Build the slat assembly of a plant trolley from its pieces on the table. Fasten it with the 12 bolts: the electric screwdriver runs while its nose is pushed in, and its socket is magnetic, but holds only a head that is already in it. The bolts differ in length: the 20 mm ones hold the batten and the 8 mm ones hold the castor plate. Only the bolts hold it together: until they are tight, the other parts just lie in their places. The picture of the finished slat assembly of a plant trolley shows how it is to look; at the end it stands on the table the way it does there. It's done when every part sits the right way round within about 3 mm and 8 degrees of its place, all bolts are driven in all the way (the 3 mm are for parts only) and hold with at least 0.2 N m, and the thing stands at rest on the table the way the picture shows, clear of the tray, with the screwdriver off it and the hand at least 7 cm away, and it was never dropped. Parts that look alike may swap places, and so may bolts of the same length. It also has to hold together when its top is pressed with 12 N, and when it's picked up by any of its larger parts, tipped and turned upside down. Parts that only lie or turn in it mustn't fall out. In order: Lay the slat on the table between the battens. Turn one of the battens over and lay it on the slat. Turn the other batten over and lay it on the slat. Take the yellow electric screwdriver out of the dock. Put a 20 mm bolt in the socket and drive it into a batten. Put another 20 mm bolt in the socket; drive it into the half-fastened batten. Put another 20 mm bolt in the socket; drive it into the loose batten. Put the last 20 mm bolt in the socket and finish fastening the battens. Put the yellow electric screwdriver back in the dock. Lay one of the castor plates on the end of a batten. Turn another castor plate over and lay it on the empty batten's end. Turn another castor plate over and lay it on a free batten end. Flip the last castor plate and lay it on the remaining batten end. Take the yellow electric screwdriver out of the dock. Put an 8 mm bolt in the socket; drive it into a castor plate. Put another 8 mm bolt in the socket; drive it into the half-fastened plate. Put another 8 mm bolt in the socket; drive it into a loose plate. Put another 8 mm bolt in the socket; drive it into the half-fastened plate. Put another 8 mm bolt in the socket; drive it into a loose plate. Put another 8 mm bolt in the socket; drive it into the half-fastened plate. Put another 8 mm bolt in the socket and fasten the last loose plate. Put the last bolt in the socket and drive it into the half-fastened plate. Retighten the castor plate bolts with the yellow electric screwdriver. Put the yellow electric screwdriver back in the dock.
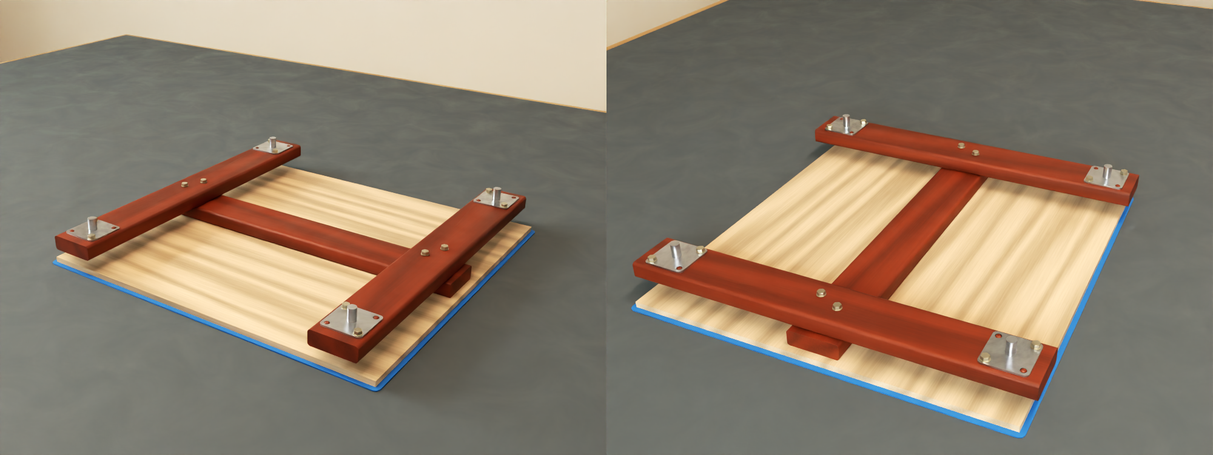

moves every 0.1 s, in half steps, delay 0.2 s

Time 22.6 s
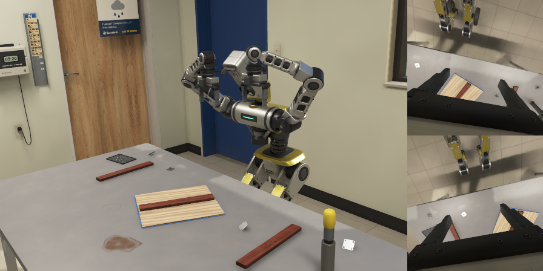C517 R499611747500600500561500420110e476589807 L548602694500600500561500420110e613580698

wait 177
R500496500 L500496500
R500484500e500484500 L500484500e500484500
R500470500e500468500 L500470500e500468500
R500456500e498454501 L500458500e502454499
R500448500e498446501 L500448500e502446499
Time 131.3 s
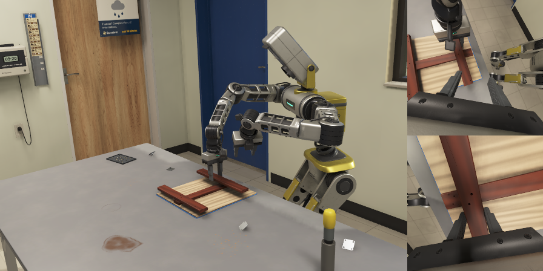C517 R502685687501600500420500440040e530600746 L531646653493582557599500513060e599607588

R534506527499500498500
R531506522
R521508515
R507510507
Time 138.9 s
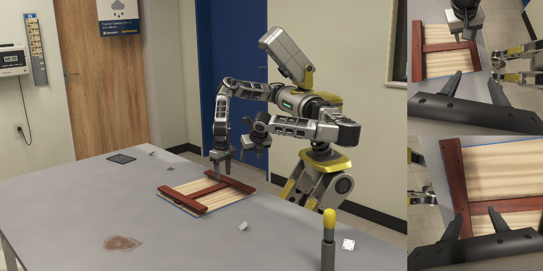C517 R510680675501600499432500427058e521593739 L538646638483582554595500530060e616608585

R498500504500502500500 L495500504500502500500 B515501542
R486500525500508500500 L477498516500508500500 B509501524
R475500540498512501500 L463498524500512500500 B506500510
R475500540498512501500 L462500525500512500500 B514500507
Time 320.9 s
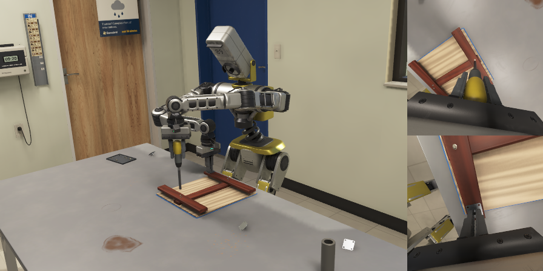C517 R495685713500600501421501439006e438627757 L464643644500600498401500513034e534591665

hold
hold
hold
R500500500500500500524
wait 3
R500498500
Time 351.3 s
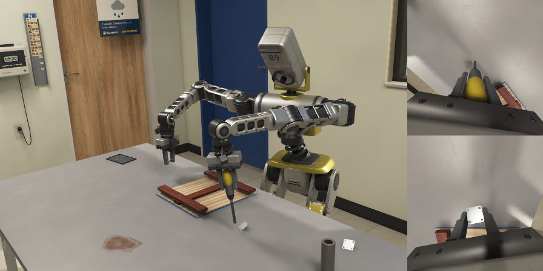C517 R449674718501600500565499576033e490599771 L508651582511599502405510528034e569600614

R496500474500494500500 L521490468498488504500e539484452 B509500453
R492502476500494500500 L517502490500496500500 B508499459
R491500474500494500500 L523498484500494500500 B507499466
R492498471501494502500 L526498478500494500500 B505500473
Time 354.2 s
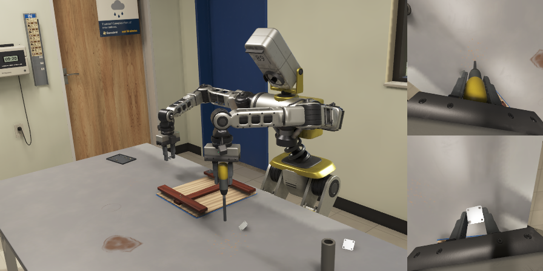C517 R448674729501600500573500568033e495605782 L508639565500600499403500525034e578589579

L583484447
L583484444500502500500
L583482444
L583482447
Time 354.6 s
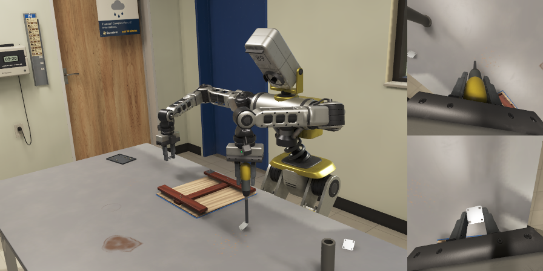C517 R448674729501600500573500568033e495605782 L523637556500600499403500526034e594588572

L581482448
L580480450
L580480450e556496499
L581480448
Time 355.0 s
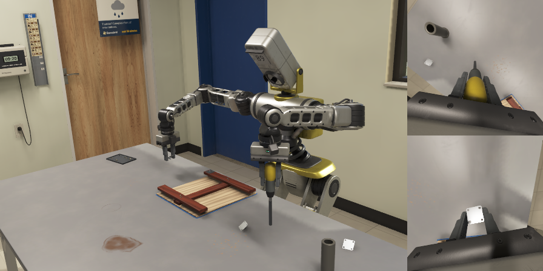C517 R448674729501600500573500568033e495605782 L543633543500600499404500527034e609588569

L581482448500502500500
L580484447
L580484447
L578482448
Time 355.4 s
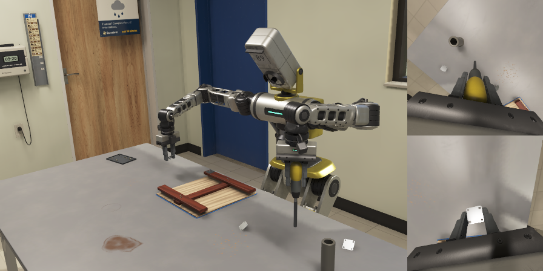C517 R448674729501600500573500568033e495605782 L560629532500600499404500528034e620588568

L575482450
L562486460
L542490472
L522492486
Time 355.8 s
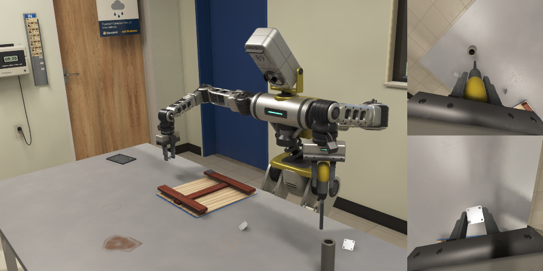C517 R448674729501600500573500568033e495605782 L577626521500600499404500527034e627590569

hold
L502498499
hold
hold
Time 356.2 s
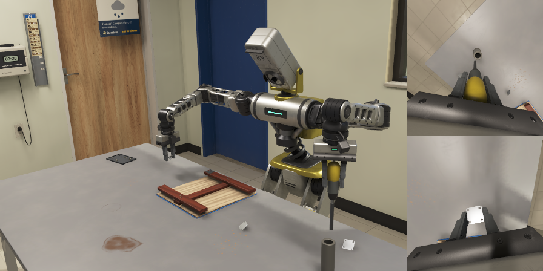C517 R448674729501600500573500568033e495605782 L581625518500600499404500528034e629590569

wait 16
L494504492
L488512484
L484522477
L485530476
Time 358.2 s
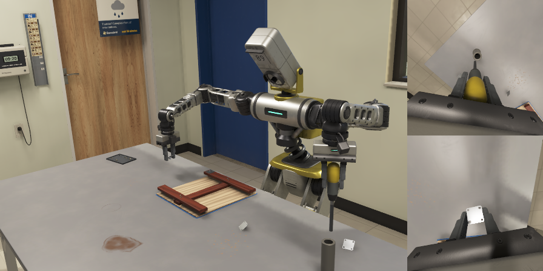C517 R448674729501600500573500568033e495605782 L580626517500600499404500528034e628590569

L491532484
L496530495
L500530500
L500532500
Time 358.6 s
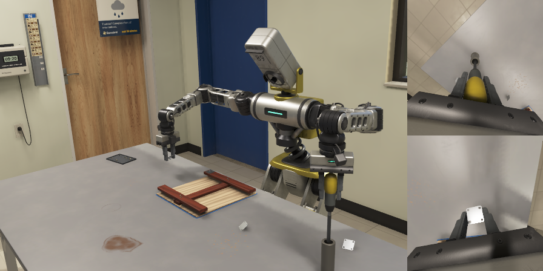C517 R448674729501600500573500568033e495605782 L578633513500600499404500528034e623591568

L500546500
L500560500
L501570502e512518499
L500570503
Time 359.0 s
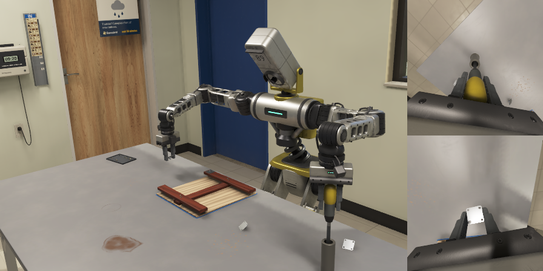C517 R448674729501600500573500568033e495605782 L578642513500600499404500528034e625594567

L498556501
L500540500
L500528500
L503520500
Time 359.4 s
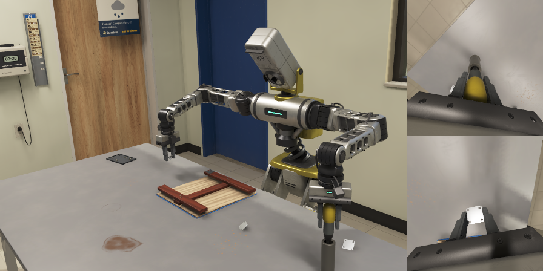C517 R448674729501600500573500568033e495605782 L577655513500600499404500528034e626599567

L500510500
hold
hold
hold
hold
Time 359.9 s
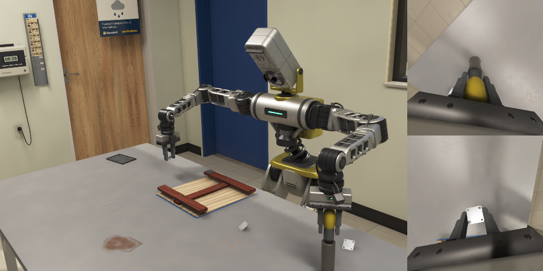C517 R448674729501600500573500568033e495605782 L578659513500600499404500527034e626600567

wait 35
L500504500501502502524
R504496492494496499500
R511490477489490498500 L500502500500500500500
R521480455476480495500 L500490500
R535470433465470493500 L501478502
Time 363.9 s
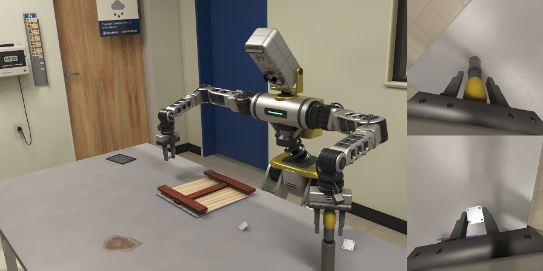C517 R448674728501600499572500569033e495605782 L578659513499600499404500528058e626601567

R543464417455464493500 L501458502
R546458410450462496500 L500438500
R545456408446460500500 L500426500
R545454408444462504500 L500422500502500499503
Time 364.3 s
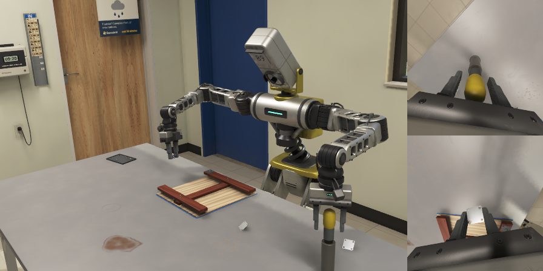C517 R455668715507597476558515580033e497604783 L578654513500600499404500528058e627599567

R546454410443464507500 L491424511504500502500
R547452411444466511500 L478430528509500509493
R545450413443470514500 L463448551515502514500
R545450413442472515500 L449468572523502518493
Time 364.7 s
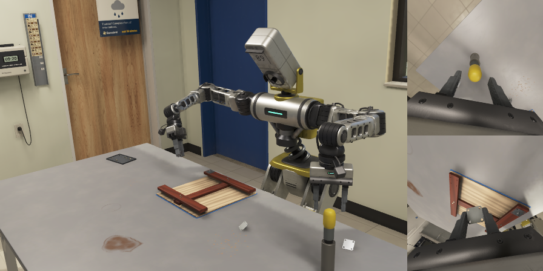C517 R464658696516581444534549581033e498604784 L577638514499600500404499528061e625594568

R546450410441474518500 L442480584526502523500e512498503
R545450408441476521500 L443482588528502524500
R543448409439480522500 L441480590528500524500
R543446412439484522500 L439480589526500523495
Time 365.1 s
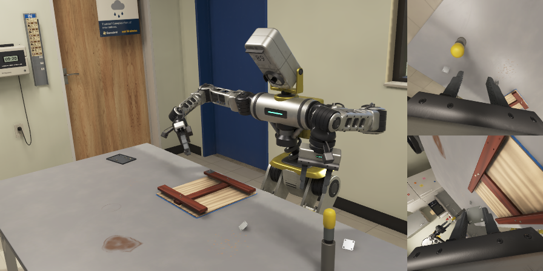C517 R474648677523555419511581558033e497606783 L567630528486598514406483528052e626592568

R540452419442490522500 L444482583525502521500
R537460429448494523500 L451482575525502521500
R536464434451498521500 L452482570524500520500
R537462436451500521500 L452482567522500521500
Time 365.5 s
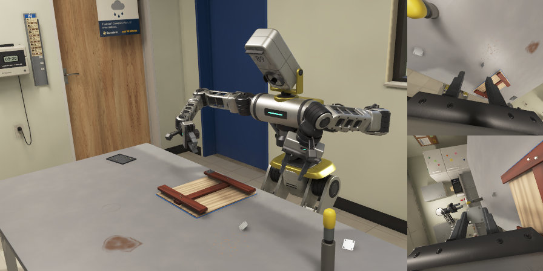C517 R482638661528525407493597524033e490610777 L556626544472591530409465524047e629594568

R537460436452502522500 L454482566521502519496
R537456431448504523500e469574436 L452480570522502521500e504504499
R538450426443508524500 L444478580525500524500
R539448425440514524500 L444478586528500524500
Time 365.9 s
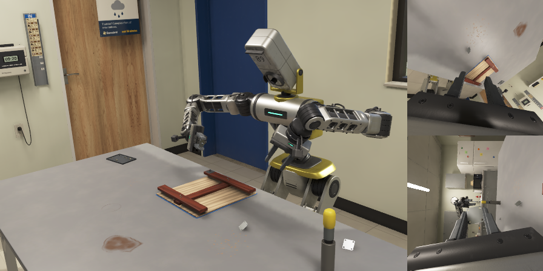C517 R491629645528491404475596484033e482617767 L545621561459579546417447517043e630596568

R542448425439518525500 L444478586528502524496
R539452427442520522500 L444478586526502523500
R535454433447522519500 L444478586525500524497
R528462447458520513500 L445478584526500526500
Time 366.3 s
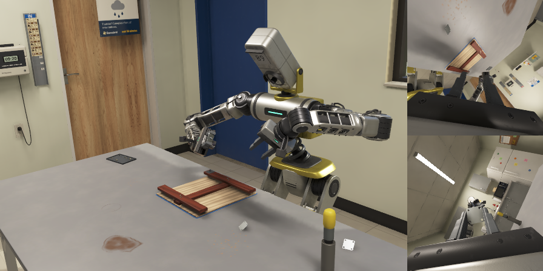C517 R500618629525456414457575449033e480641748 L534617578448561560427432506039e629598568

R520476466471514508500 L448478582526500526500
R510488483485508506500 L450476581525500524500e478514496
Re499500488 L452474577524500522500
L462480560519500519500
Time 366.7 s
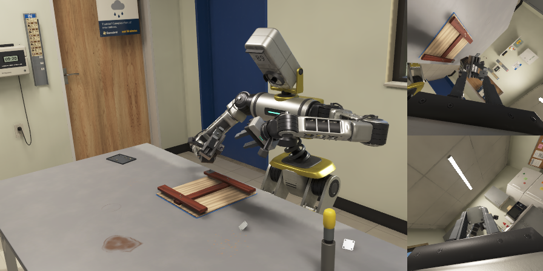C517 R505610617520434428443552436033e487658728 L522612596439539569440420492036e626602567

L473488542512500513503
L485498521507500507500
L495498506504500502494
L500498500500500500500
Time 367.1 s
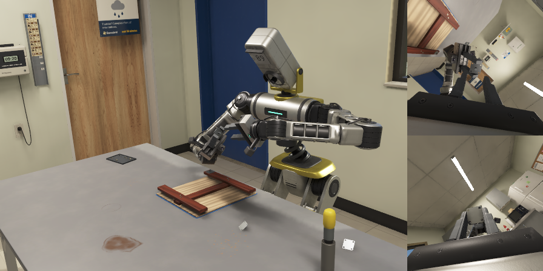C517 R506610617520432429441549436033e487658726 L514608609436521574451415481039e621604566

hold
hold
hold
hold
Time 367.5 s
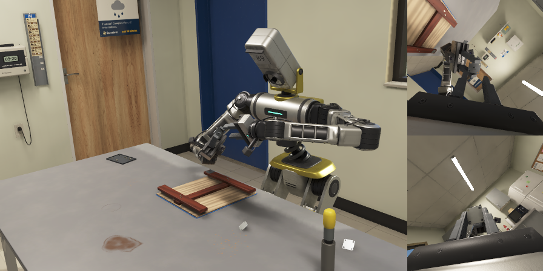C517 R506610617520432429441549436033e487658726 L513608610435519574452415480033e620604566

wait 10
L498502501500500500493
L491504509502502499500
L484508519503504500490
L477512529504506499500
L471512536504506499500
